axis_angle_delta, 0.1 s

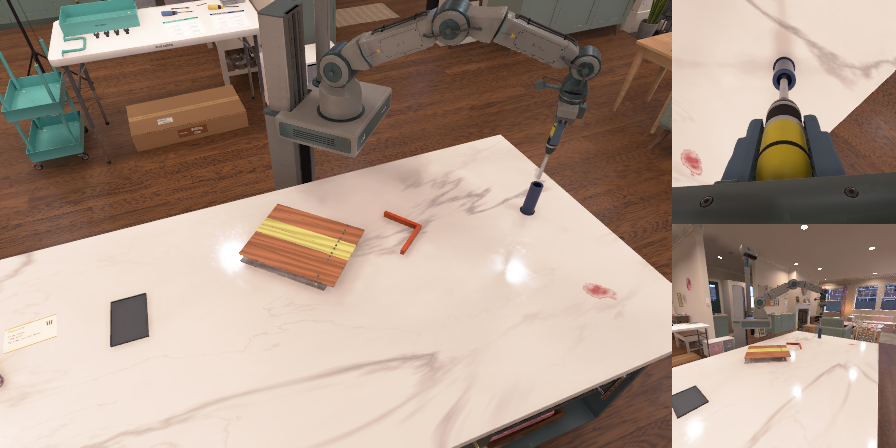R 738 14 294, -1 0 -100, -2 100 0, 32. Base. Camera 631 -1258 1047, -30 64 -70, 91 42 -1

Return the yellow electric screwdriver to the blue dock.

position: 0.3 0.0 -1.7; rotation: 0.56 -0.82 0.16 0.1; gripper: 2.2
base: 0.0 0.0 0.0
